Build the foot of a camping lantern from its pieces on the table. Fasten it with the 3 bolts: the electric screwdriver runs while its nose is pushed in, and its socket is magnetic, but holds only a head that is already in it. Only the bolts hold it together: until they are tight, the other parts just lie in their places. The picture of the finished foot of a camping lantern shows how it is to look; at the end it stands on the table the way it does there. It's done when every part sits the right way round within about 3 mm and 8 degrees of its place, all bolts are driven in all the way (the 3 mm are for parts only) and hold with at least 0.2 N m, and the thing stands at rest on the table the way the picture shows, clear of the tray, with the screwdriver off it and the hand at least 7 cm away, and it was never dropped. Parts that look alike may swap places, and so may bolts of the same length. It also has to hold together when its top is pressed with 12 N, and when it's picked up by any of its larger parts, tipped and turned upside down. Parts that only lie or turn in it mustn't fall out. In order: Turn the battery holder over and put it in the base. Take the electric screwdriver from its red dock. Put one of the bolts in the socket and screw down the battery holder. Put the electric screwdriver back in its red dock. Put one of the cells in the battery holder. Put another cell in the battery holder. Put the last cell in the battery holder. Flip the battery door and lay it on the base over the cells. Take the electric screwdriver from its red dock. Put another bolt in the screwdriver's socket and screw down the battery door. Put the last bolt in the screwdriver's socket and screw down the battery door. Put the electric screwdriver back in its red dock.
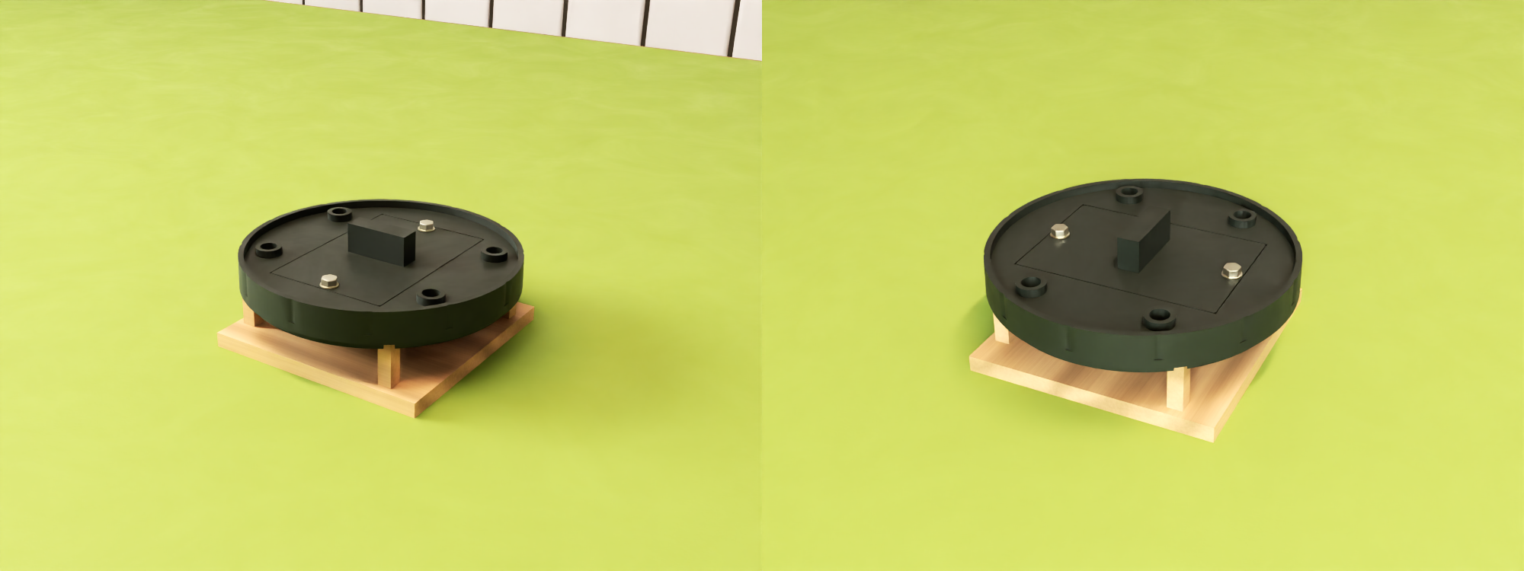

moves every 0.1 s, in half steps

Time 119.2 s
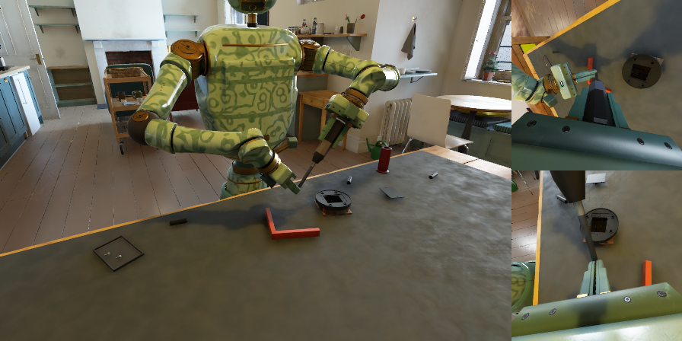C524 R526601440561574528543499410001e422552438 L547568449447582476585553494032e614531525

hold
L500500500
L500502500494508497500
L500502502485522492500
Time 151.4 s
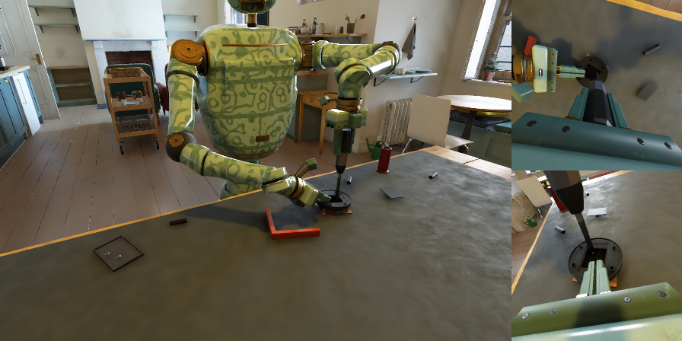C524 R551611446579549537542499409002e442570449 L561577451499600501590500544032e605513508

L500504500
hold
hold
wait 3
L500500500
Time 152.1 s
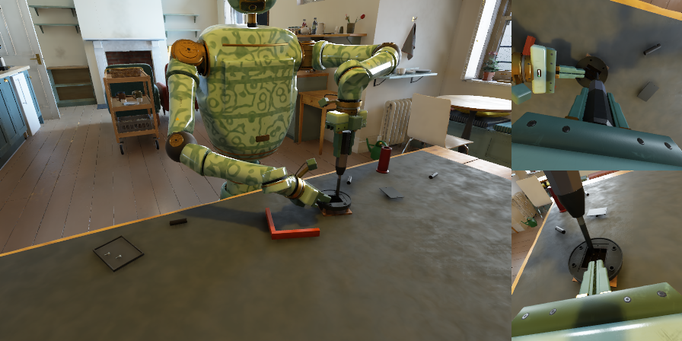C524 R551611446579549537542499409002e442570449 L561578451499600501590500544032e605513508

hold
L500502500
L498502500
L498502500
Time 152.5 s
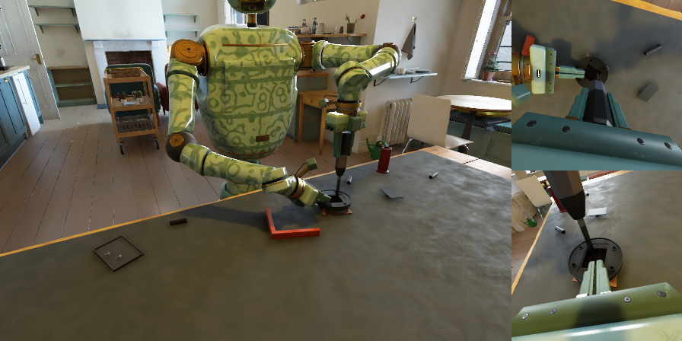C524 R551611446579549537542499409002e442570450 L561579452500600501590500544032e604514508

L500498500
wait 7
L500500500
hold
L502502498
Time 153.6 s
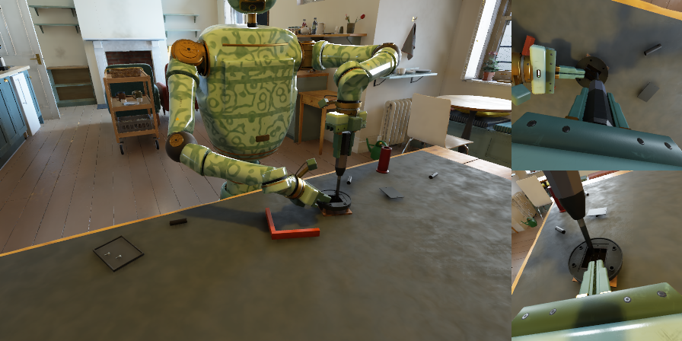C524 R551611446579549537542499409002e442570450 L561579452499600501590500544032e605514508

hold
hold
hold
L502500500
hold
